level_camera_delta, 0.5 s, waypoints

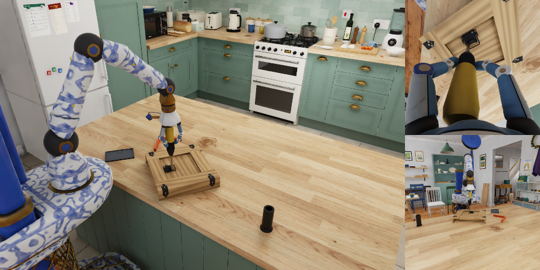R -136 673 1145, 4 100 1, 61 -3 80, 27, tips 0 -36 146, 13 4 145, -13 6 146. Base. Camera 868, 0 49 87, 100 0 0

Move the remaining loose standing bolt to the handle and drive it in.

R500502499500500500485t500538482i480479481m525474475 B500500500
